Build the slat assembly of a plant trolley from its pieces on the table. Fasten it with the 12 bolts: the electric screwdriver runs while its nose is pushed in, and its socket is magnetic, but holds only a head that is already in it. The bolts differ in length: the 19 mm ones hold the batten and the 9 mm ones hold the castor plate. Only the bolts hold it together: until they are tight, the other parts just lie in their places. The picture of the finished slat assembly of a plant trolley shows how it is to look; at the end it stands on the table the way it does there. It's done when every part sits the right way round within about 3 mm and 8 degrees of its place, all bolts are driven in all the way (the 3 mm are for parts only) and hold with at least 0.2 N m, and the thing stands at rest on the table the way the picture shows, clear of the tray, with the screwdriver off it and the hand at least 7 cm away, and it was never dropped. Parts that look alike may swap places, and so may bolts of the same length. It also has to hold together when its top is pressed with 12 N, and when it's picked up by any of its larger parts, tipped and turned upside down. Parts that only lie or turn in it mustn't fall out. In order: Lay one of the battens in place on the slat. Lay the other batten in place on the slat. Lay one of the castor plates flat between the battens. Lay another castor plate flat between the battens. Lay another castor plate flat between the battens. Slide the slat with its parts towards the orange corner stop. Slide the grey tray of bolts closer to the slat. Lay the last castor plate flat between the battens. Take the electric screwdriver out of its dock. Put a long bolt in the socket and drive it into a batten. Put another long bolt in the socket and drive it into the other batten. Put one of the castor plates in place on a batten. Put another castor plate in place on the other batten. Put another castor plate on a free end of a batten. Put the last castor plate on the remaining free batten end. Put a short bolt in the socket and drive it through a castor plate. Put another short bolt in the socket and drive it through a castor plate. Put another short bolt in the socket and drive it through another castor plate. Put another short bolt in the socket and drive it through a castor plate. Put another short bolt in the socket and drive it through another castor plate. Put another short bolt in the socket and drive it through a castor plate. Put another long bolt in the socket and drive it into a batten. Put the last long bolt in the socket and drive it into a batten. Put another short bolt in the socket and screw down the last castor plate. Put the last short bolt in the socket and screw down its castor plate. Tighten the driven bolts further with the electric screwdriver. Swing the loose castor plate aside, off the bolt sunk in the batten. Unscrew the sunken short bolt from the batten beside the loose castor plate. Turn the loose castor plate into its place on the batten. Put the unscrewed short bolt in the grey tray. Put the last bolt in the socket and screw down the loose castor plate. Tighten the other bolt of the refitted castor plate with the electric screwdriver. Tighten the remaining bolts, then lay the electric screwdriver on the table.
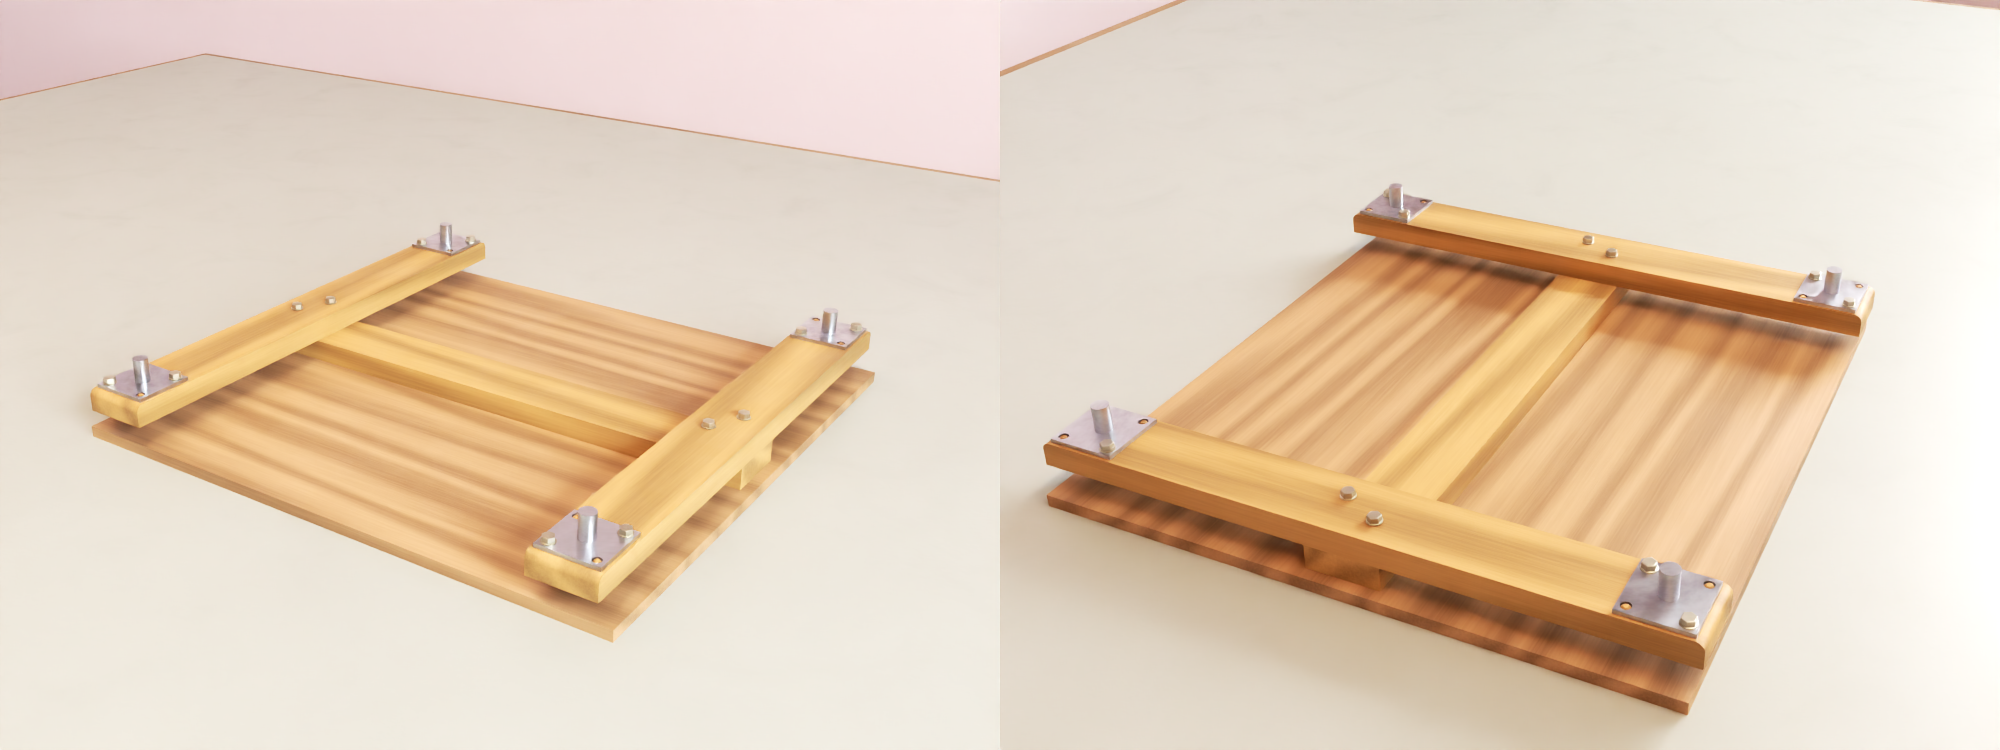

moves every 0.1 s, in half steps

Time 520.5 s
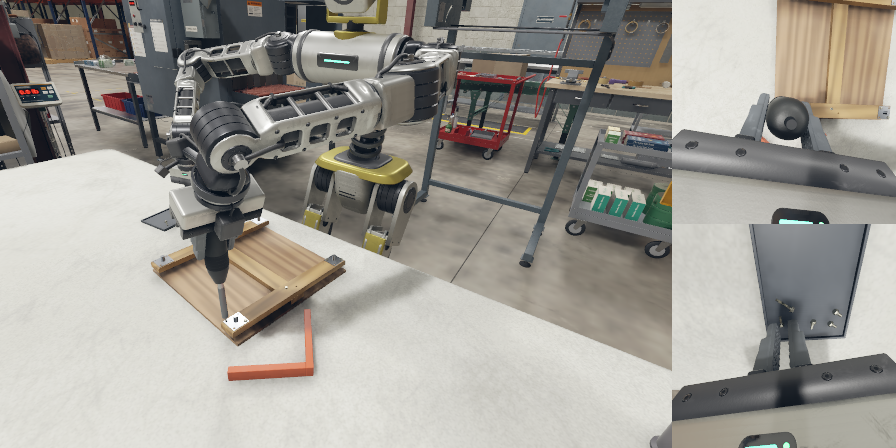C530 R405621481500600500406500535012e397530543 L456579364473590534578500563036e529521387

hold
L501502498
L501502494
L504502498
L502502504e507492497
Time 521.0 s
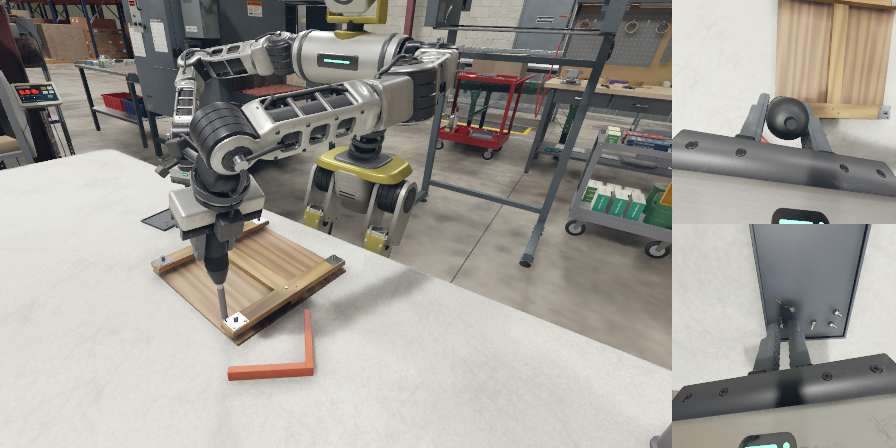C530 R405622481500600500406500535012e397530543 L456579364472590534578500563036e529522387

L501502503
L496502500
L498502499
L504502500
R500500500
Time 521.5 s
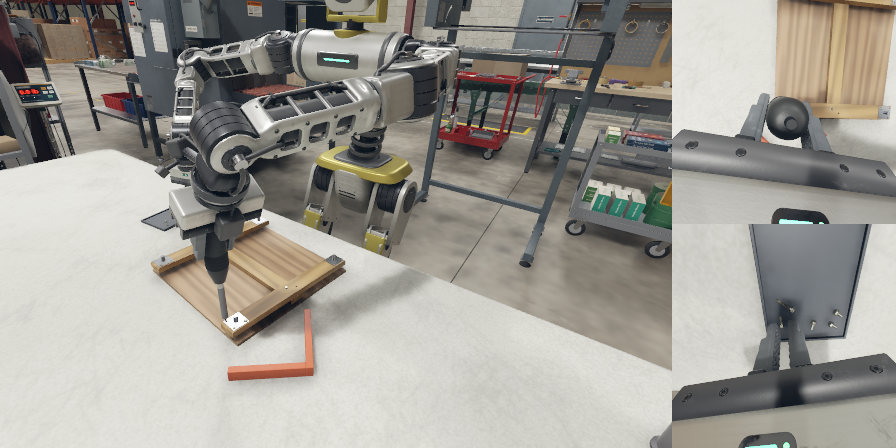C530 R405622481500600500406500535012e397530542 L456579364473590534578500563036e529521387

L500502500
hold
hold
hold
hold
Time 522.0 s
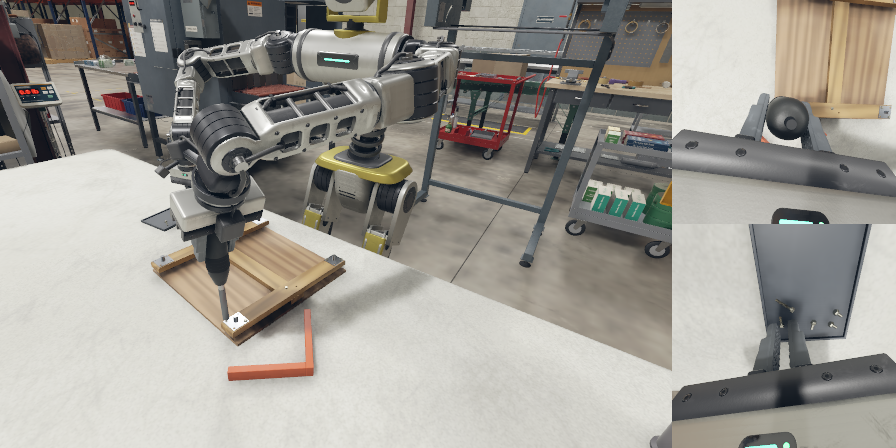C530 R405622481500600500406500535012e397530542 L456580364473590534578500563036e529521387

hold
hold
hold
L500498500
hold
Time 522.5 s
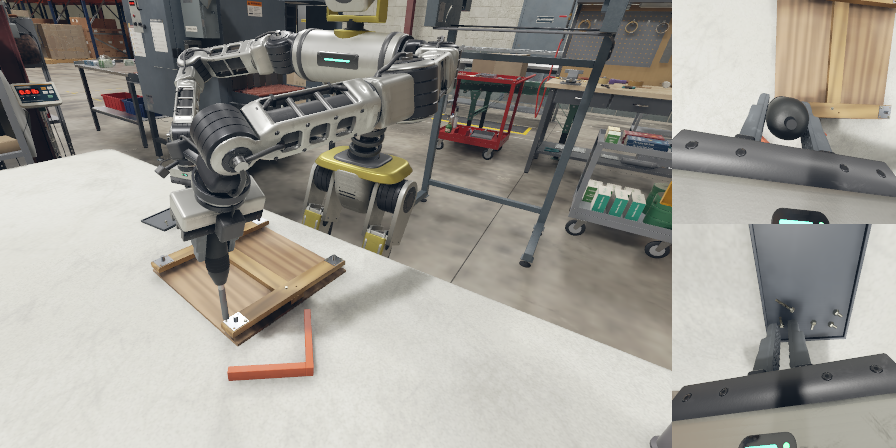C530 R405622481500600500406500535012e397530542 L456580364473590534578500563036e529521387

hold
L500502500
R502502501 L500504500
L500506500
R500502500502500501495 L499506502
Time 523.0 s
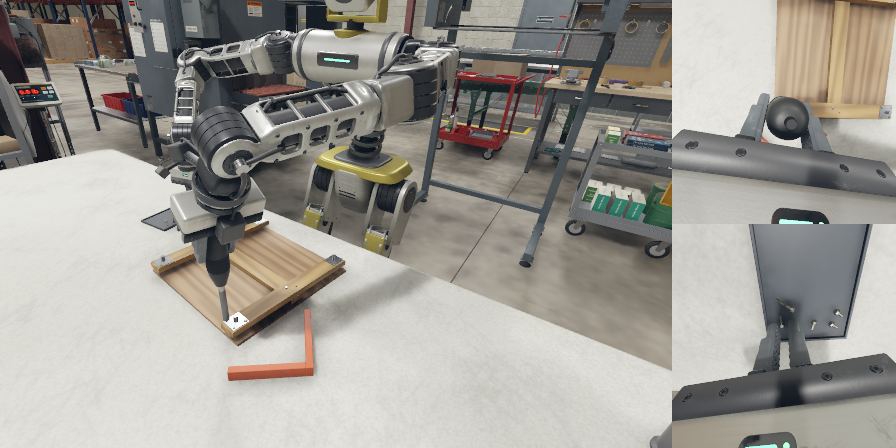C530 R405622481500600500406500535012e397530542 L456580364473590534578500563036e528521388

R500502500 L499508502
R500502500500500500500 L499512502
hold
R500502500500500500497 L500510500
L500508500
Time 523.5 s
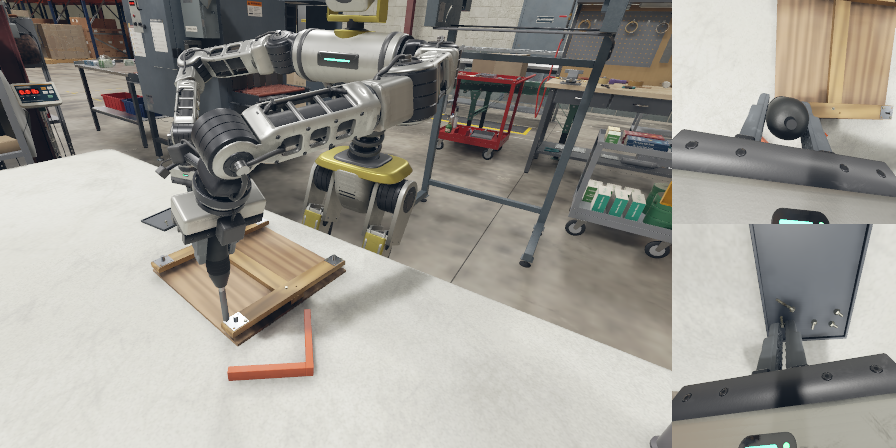C530 R405622481500600500406500535006e397530542 L456581364473590534578500563036e528522388

hold
hold
R500502500500500500506
L500510500
hold
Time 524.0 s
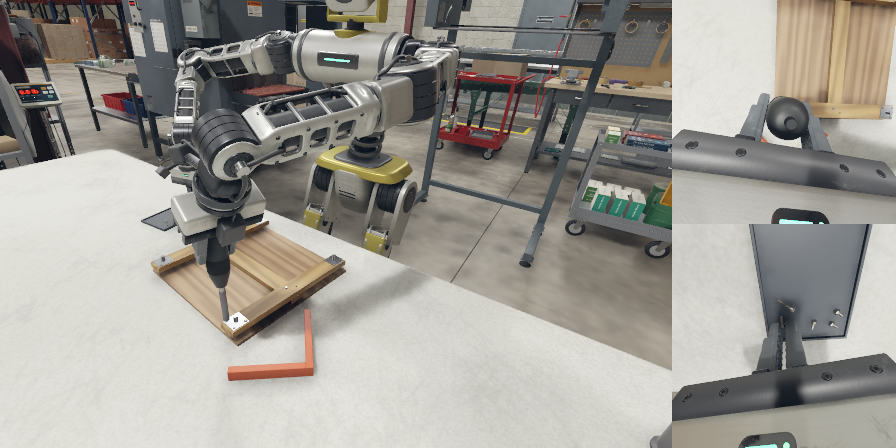C530 R405622481500600500406500535006e397530542 L456581364473590534578500563036e528522388

L499510502
L499510502
hold
L500510500
hold
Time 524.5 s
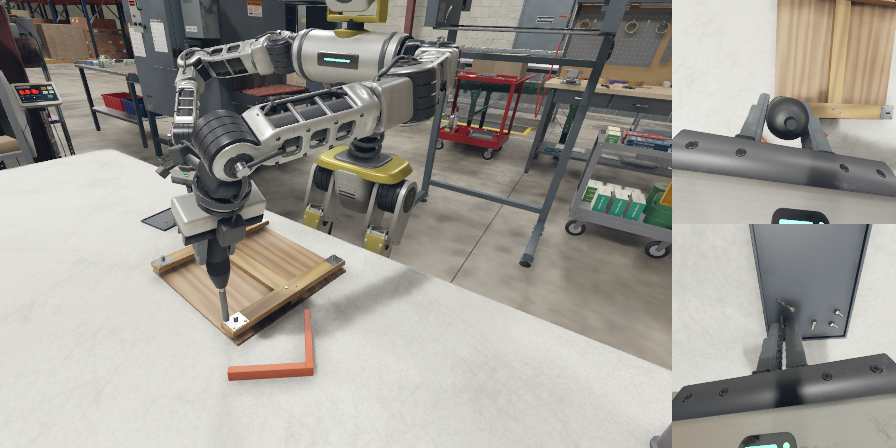C530 R405622481500600500406500535006e397530542 L456581364473590534578500563036e528522388

hold
hold
hold
L497510501
hold
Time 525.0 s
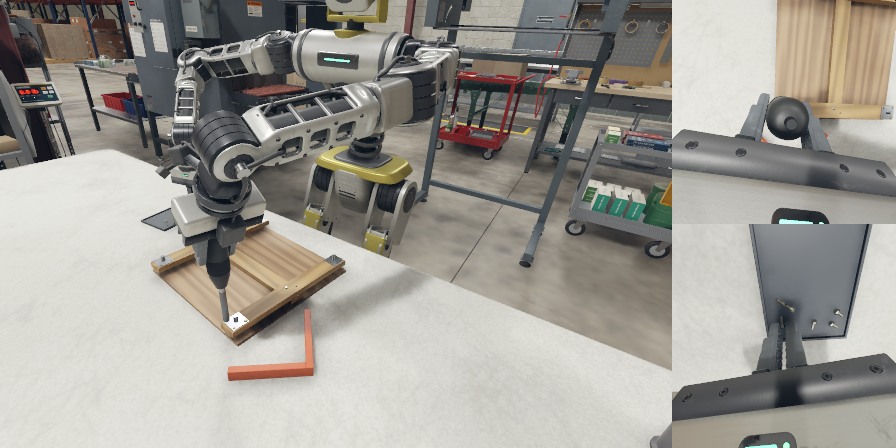C530 R405622481500600500406500535006e397530542 L456581364473590534578500563036e528522388

hold
hold
hold
hold
hold
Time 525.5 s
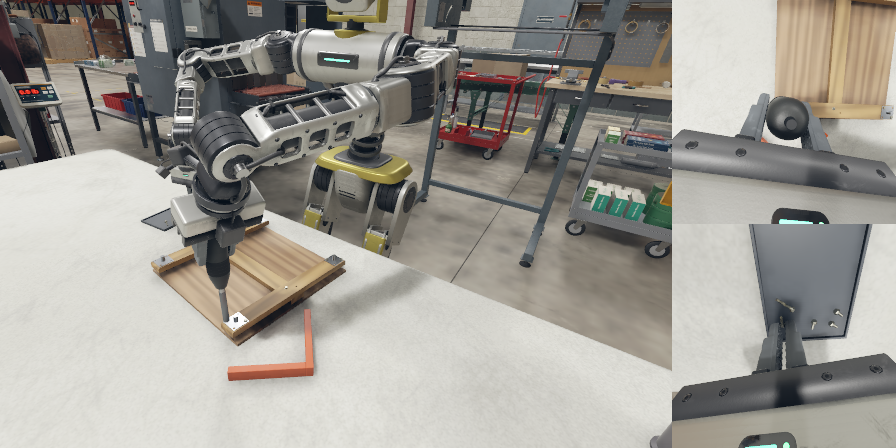C530 R405622481500600500406500535006e397530542 L456582364473590534578500563036e528522388

hold
hold
L499510502
hold
L497510501
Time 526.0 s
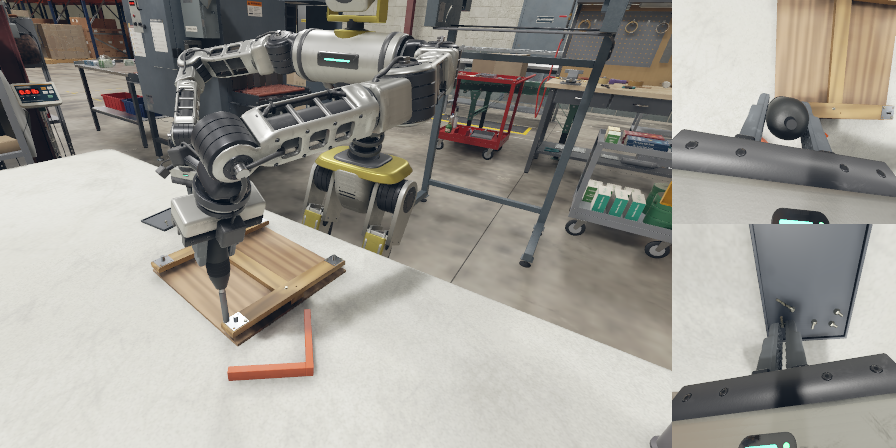C530 R405622481500600500406500535006e397530542 L456582364473590534578500563036e528522388

hold
L497510501
hold
hold
L500510500
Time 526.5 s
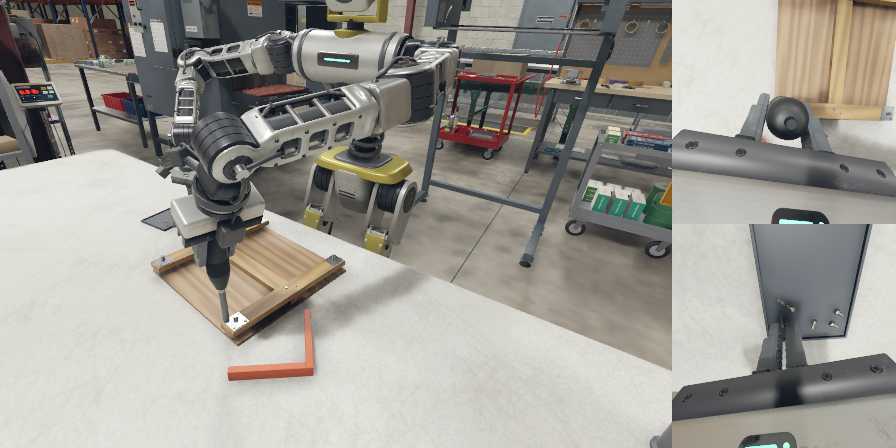C530 R405622481500600500406500535006e397530542 L456582364473590534577499563036e528523388

hold
hold
hold
hold
hold
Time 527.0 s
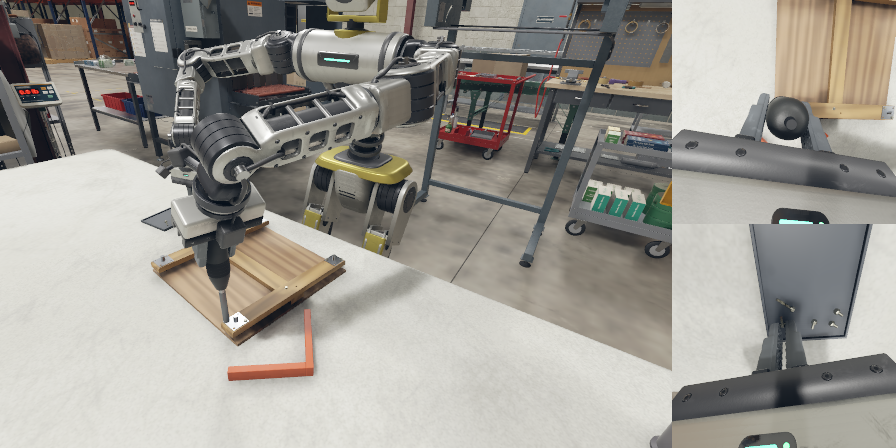C530 R405622481500600500406500535006e397530542 L456582364473590534578500563036e528523388

hold
L499512502
hold
hold
hold
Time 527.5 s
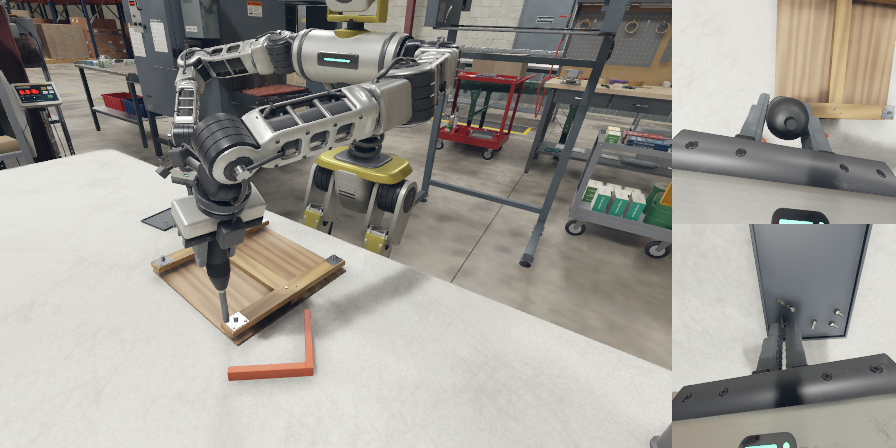C530 R405622481500600500406500535006e397530542 L456582364473590534578500563036e528523388

hold
hold
hold
hold
hold
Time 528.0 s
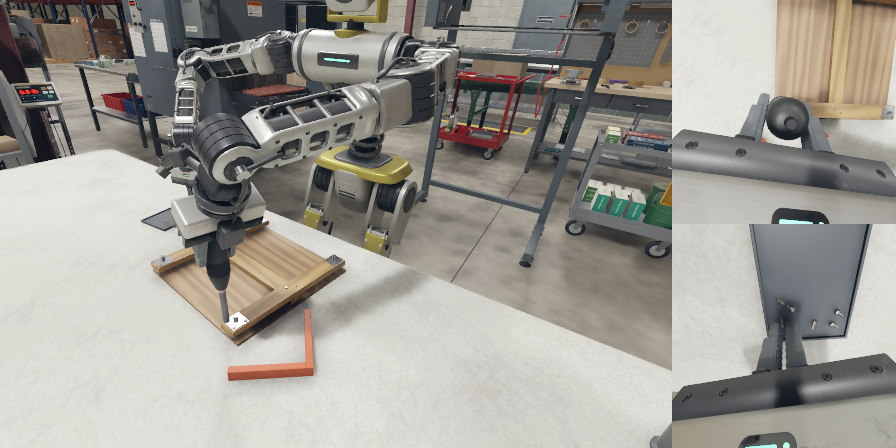C530 R405622481500600500406500535006e397530542 L456582364473590534578500563036e528523388

hold
hold
hold
hold
hold
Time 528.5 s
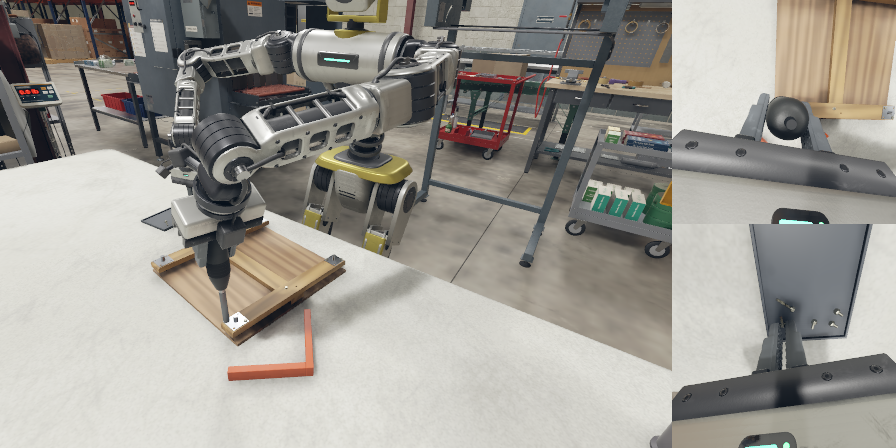C530 R405622481500600500406500535006e397530542 L456582364473590534578500563036e528523388

hold
hold
hold
hold
hold
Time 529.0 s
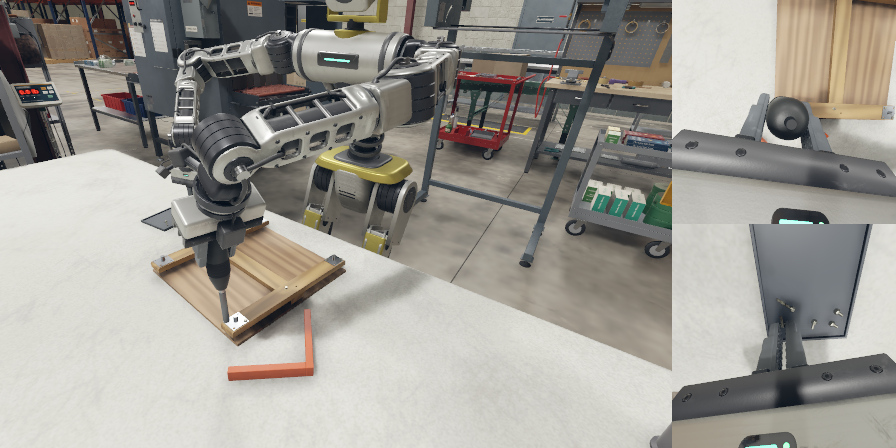C530 R405622481500600500406500535006e397530542 L456582364473590534578500563036e528523388

hold
hold
hold
hold
R498500499 L500508500
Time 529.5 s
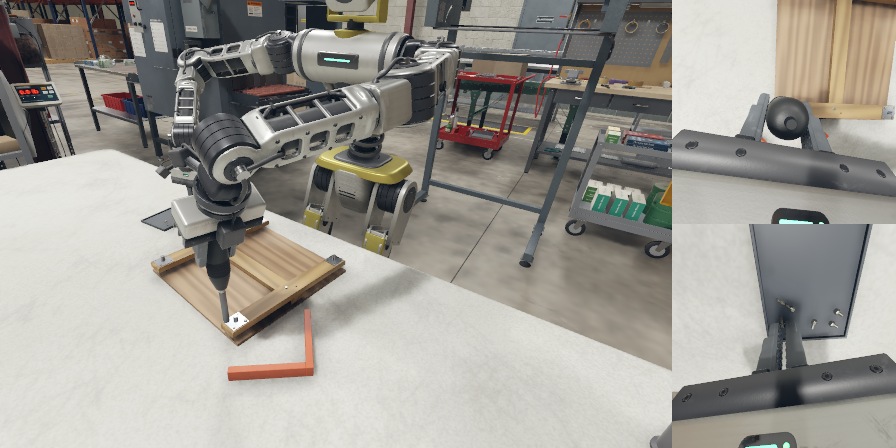C530 R405622481500600500406500535006e397530542 L456582364473590534578500563036e528523388

R498494499 L498502499
R493488496500506500500 L503498499500500504500
R484486488500520500500 L513498498502500513500
R473490483500534500500 L525500497502500523500
R463494477500546500500 L534502495504500531500
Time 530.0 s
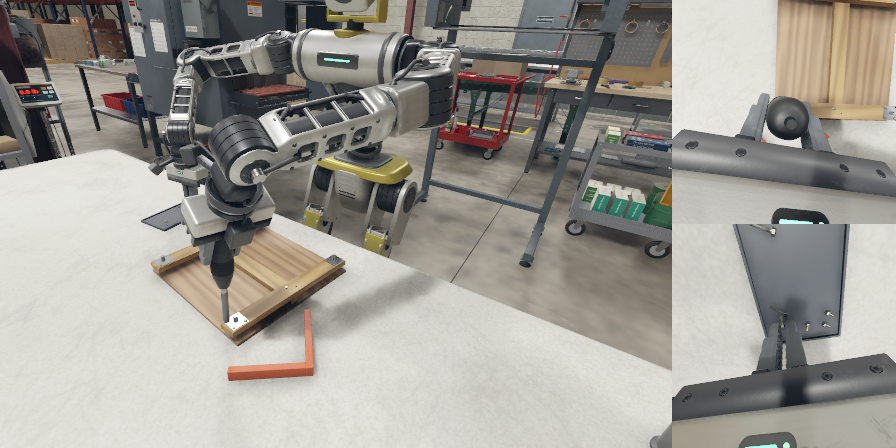C530 R402620479500600500412500547006e397530542 L459581363466587535578506563036e536523385

R458500476500550500500 L538506495504500535500
R467508482500540500500 L540508496503500537500
R480512490499524502500 L536508499502500534500e584526498
R490512496499510502500e498504492 L526506500501500524500
R496510500500504500514 L512500500500500514500
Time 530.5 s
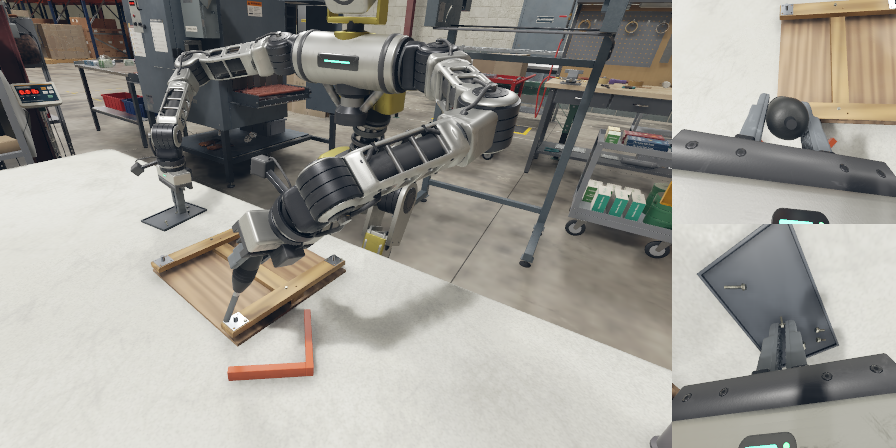C530 R395621475499600500430499571006e396532538 L469583362441572537573526564036e559530383

R498506499500500500506 L504492500
L500482500
L499472502
L500464504500502500500
L495456511500504500500
